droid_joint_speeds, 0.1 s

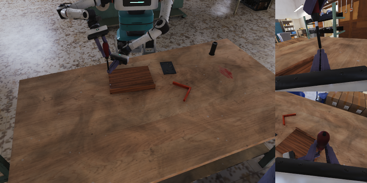R joints 66 64 -58 115 -109 61 -160, 561 -222 1008, 61 34 -72, 49 -87 0, 29. L joints 68 -12 -123 72 -24 -64 -56, 550 -221 866, 86 -50 -11, -51 -86 1, 3. Torso joints 355. Base. Camera 1592 -123 1693, -71 6 -70, 9 100 0

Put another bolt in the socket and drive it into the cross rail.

[-0.03, 0.00, -0.01, 0.00, -0.02, -0.03, 0.00, 0.99, 0.00, 0.00, 0.00, 0.00, 0.00, 0.00, 0.00, 0.96, 0.000, 0.000, 0.000, 0.00]
